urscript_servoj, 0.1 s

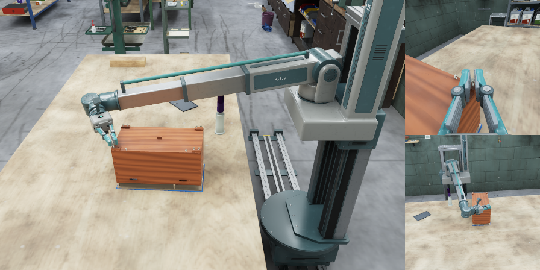R joints -9 84 229 229 78 -110 82, 837 338 201, -49 86 -15, 87 49 -2, 6. Torso joints 605. Base. Camera 527 1374 899, 0 -84 -55, -100 0 0
servoj([-0.1573, 1.4609, 0.229, 0.229, 1.3697, -1.9191, 1.4252])
rq_move(239)
set_torso([0.605])
set_base([0.000, 0.000, 0.0000])

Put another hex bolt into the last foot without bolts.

servoj([-0.1570, 1.4592, 0.229, 0.229, 1.3681, -1.9186, 1.4224])
rq_move(254)
